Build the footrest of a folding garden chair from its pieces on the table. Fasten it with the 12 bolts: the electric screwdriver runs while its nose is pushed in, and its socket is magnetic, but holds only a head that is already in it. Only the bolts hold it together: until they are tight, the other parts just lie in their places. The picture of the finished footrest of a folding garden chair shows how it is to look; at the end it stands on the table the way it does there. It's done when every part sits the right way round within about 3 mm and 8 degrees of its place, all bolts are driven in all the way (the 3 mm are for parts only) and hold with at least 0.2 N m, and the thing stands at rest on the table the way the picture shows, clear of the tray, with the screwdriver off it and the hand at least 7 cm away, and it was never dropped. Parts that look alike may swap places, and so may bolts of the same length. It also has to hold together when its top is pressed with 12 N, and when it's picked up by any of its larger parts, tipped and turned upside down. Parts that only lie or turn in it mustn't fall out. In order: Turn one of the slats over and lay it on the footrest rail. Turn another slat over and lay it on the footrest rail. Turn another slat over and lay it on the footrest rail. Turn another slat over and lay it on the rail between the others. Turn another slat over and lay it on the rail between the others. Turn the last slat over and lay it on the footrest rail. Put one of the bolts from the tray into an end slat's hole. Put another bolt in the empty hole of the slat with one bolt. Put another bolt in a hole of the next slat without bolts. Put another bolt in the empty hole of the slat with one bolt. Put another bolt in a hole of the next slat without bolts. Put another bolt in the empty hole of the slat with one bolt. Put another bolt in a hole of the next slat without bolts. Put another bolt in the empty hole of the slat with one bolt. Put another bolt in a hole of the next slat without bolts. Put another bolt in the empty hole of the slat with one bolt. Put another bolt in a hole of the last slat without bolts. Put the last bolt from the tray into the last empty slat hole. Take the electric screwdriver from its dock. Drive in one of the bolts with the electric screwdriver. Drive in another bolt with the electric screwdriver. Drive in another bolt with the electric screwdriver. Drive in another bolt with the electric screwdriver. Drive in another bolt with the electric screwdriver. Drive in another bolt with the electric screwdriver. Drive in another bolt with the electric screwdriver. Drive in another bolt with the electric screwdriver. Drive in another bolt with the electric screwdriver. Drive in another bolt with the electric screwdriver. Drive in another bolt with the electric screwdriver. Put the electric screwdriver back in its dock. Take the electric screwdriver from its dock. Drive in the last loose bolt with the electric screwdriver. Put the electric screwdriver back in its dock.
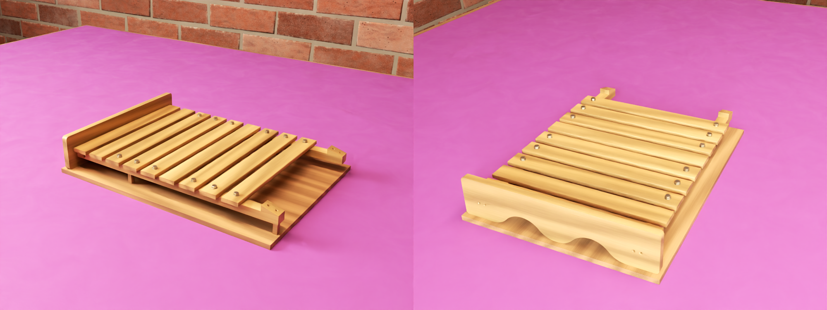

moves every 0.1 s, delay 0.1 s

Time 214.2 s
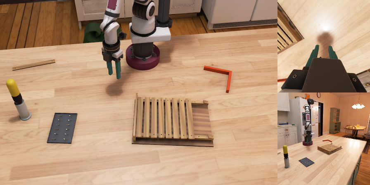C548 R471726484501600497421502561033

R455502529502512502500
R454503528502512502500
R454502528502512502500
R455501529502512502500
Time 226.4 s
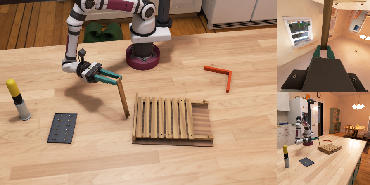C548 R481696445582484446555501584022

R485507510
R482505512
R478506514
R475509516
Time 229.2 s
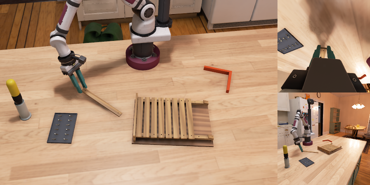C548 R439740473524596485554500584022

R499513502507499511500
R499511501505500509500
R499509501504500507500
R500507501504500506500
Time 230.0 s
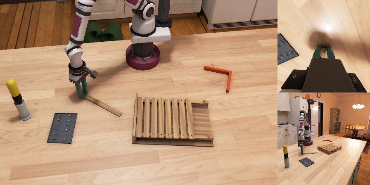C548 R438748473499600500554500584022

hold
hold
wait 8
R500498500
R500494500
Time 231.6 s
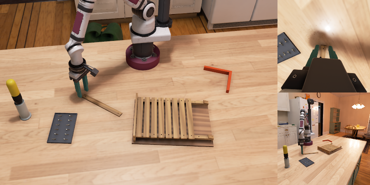C548 R438743473499600500554501584034

R522491486
R529494483
R530496482
R528496482
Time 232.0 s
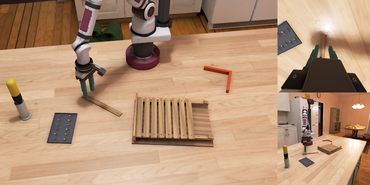C548 R448739467498600501554500584034

R524500484500500499500
R520506488
R514511492
R508515496
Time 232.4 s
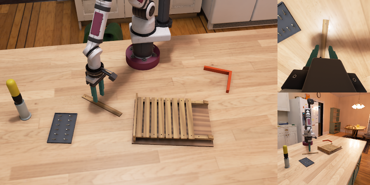C548 R458739460498600501554500584034

R503513498
R501509499
R500505500
R500502500
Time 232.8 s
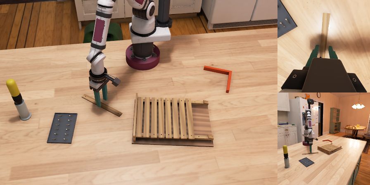C548 R460744459499600501554500584034

hold
hold
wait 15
R500502500
R500504499
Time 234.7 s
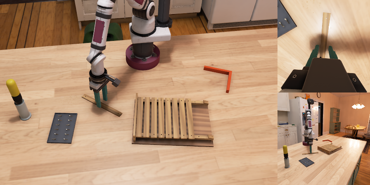C548 R460745459499600501554500584034

R500505499500501500500
R500506499
R500505499
R500504500500500500497
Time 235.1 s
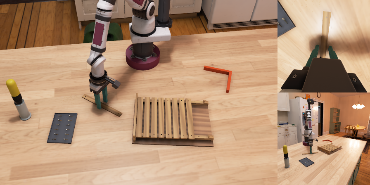C548 R460747458499600501554500584034

R500502500500500500496
R500501500500500500508
hold
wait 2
R500499500500500500497
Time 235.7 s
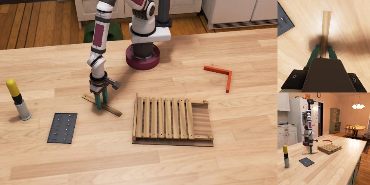C548 R460748458499600501554500584032

hold
R500500500
R500500500500500500497
hold
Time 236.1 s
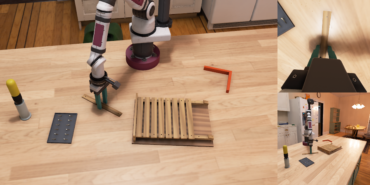C548 R460748458499600501554500584026

R500500500500500500497
hold
R500500500500500500497
hold
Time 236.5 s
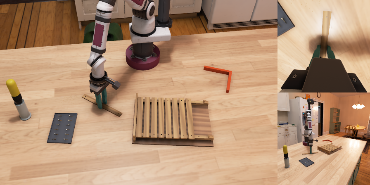C548 R460748458499600501554500584022

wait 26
R500499500
R500495500
R501489500
R503481500500498500500
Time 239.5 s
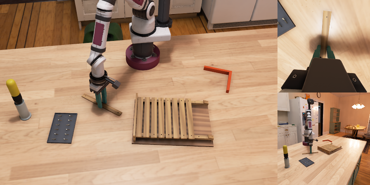C548 R460746458499600501554500584022

R507474499500495500500
R512472497500491500500
R517473496500487500500
R521476496501485500500
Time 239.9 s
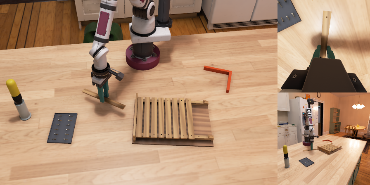C548 R464735457498600500546501589022

R523479495501483499500
R525481495500482499500
R527483495500481499500
R528484495501481499500
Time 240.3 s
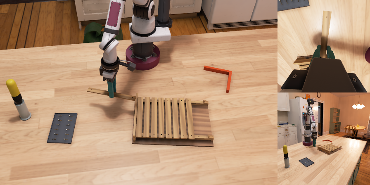C548 R474726455498600500522501598022

R529486494501481499500
R529488494500482499500
R530490494500482499500
R530491493500481499500
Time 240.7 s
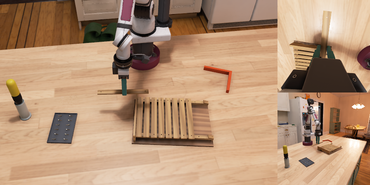C548 R487720453498600500494500600022

R530491492500481499500
R530492492500481499500
R531494493500481499500
R531496493500482499500
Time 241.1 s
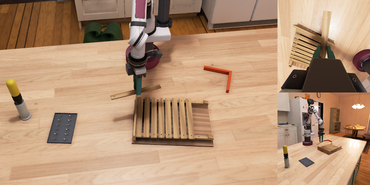C548 R499716449498600499466500594022

R531497493500482499500
R531498494500481499500
R531498494500481499500
R531500494500482499500
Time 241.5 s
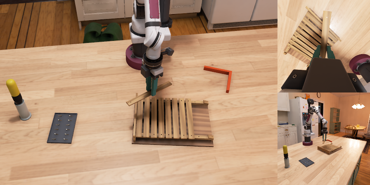C548 R513714446498600499442500581022

R531501493500482499500
R531503493500481499500
R531504492500481499500
R531504492500481499500
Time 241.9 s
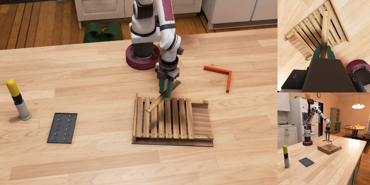C548 R526715443499600499422500562022

R531505493500481499500
R531507494500481499500
R530509494500482499500
R529511493500482499500
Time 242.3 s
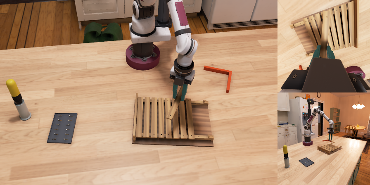C548 R539718440499600499408499538022

R528513493500482499500
R527515495499483499500
R526519496499486499500
R523524496500490500500
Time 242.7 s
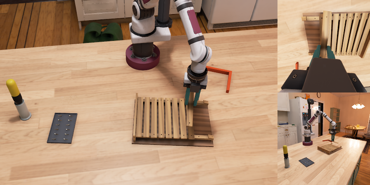C548 R551723437499600499401500514022

R518526496500493500500
R511523497499496499500
R505519497
R502513499
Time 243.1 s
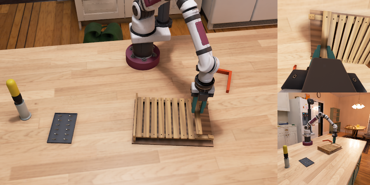C548 R557733436499600499400499505022

R502507500
R501503500
hold
hold
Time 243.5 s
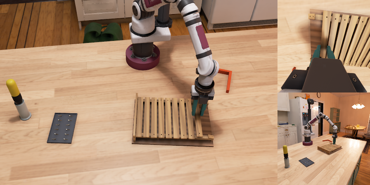C548 R558736436500600498400500505022

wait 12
R500502500
R501505500
R501506500
R500505500
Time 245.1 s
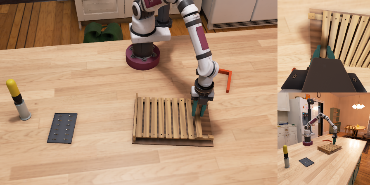C548 R558738436500600499400500505022

R500505500
R500505500
hold
hold
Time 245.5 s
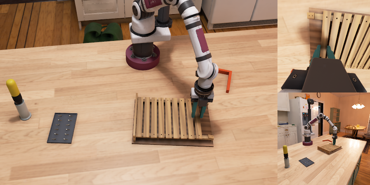C548 R558740436500600498400500505022

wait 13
R500500500500500500505
hold
hold
hold
hold
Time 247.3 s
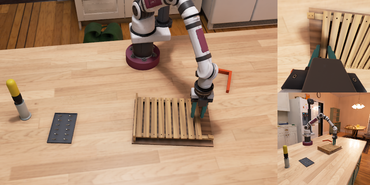C548 R558740436500600498400500505027

R500497499
R500494499
R500490500
R500488501
R500489501
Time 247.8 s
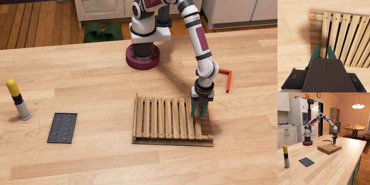C548 R558737435500600498400500505027

R500492500
R501496500
hold
R500500500
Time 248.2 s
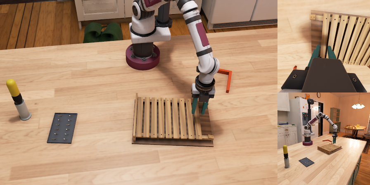C548 R558734436500600498400500505027

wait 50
R499499500
R495499500
R490499500501499501500
R481497500502497502500
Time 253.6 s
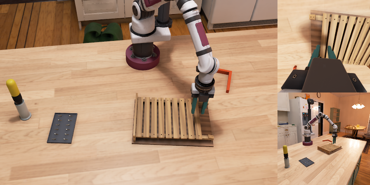C548 R557733436500600498400500505027

R472496500503495502497
R464495500505491504508
R459494500506488507500
R459494499507486508497
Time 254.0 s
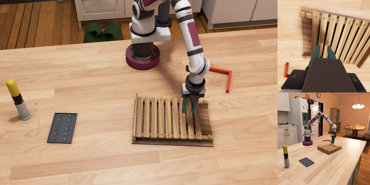C548 R546732436497600503400497496024

R461495498508485509500
R460496498508484509500
R460496499508484509497
R460496500509484509500
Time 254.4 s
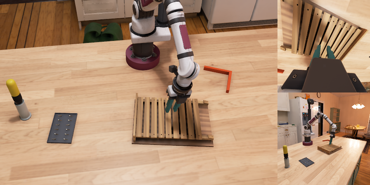C548 R528729435484598512404488474021

R460496499508485509497
R459497498508485509500
R460498497508484509497
R461498498508484509500
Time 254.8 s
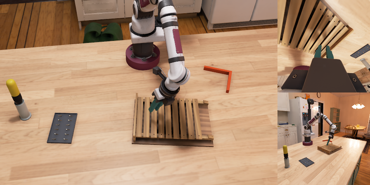C548 R511728435470593519415482451015

R461499498508484509500
R460500498508485509500
R459500498508484509500
R459500498508484509500
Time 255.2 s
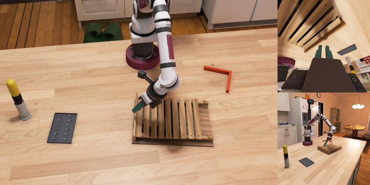C548 R494727435455587521431481430012

R460500497508484509500
R460501496507484509500
R460502496507484509500
R460502496508484509500
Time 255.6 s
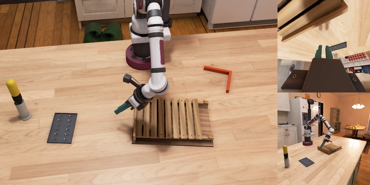C548 R476727434440578519451483414012

R461503496508484508500
R462505496508484508500
R463506496508484509500
R464507497507485508500
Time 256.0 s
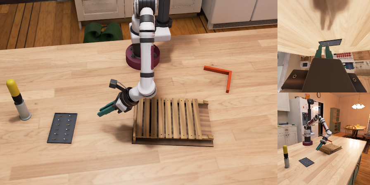C548 R459729432428569513474491404012

R464510497506486507500
R467515497505489506500
R471519497503492504500
R478518498502495503500
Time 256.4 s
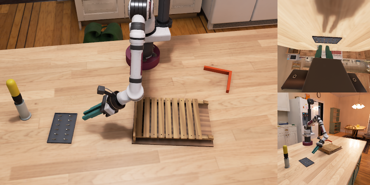C548 R443734432420560505494499400012

R485516499
R491511499
R495507500
R498504500
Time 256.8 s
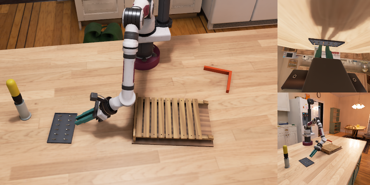C548 R436740431419558503498501400012

hold
hold
hold
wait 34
R498500500
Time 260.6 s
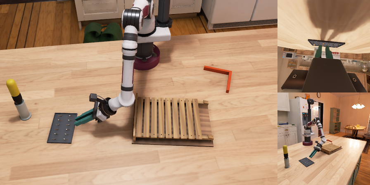C548 R435741431419558502498501400012

R495501500
R490502500
R484504500
R481506500500501500500
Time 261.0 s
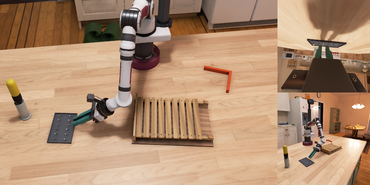C548 R432742431419558502498501400012

R485507500
R491507500
R495506500
R498505500500500500497
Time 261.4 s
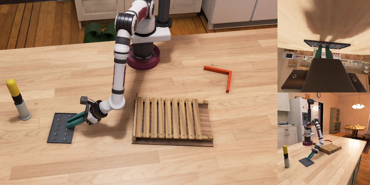C548 R426745431419558503497501400012

hold
hold
R500500500500500500497
R500500500500500500497
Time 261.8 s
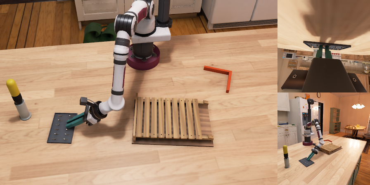C548 R426746431419558503497501400007

hold
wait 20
R500499500
R500495500
R501489500500500499500
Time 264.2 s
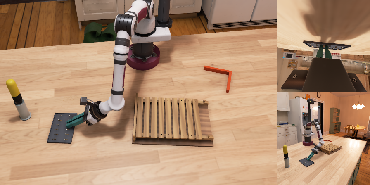C548 R426745431419558503497501400006

R503481500500500497500
R509477499500500495500
R517478497499500491500
R524482495499500487500
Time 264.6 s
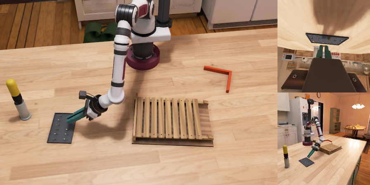C548 R429737431422563503497501400006

R530487494500501484500
R535492493500501482500
R538495492500500481500
R539497493500500481500
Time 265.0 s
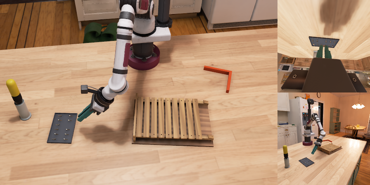C548 R443732428439580502497500400006

R540497493499500481500
R540497492499501481500
R540497492500501480500
R539496492500500480500
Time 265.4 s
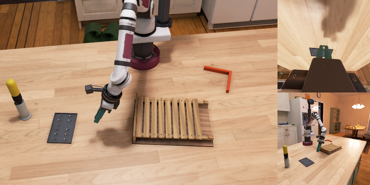C548 R460731425463593501496500400006

R540495491499500480500
R540495491499500480500
R540495492499500480500
R541496492500500480500
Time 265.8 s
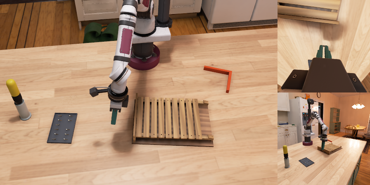C548 R477728421490600500496500400006

R540495492500500481500
R539494492499500481500
R539495493499501480500
R538497493499501481500
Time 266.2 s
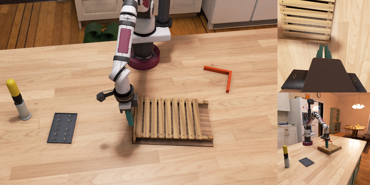C548 R494726418517598499496500400006

R535499492499500484500
R530504493499500487500
R525512495500500489500
R518517497500500492500
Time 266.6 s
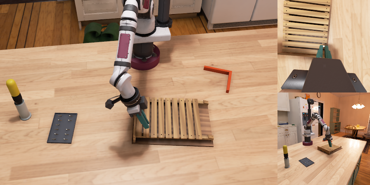C548 R508727414538593498495499400006

R511518499
R506516500
R502512500
R500507500
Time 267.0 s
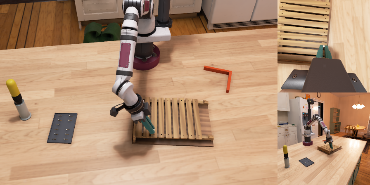C548 R513734414542591498495500400006

hold
hold
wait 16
R501502500
R501504500
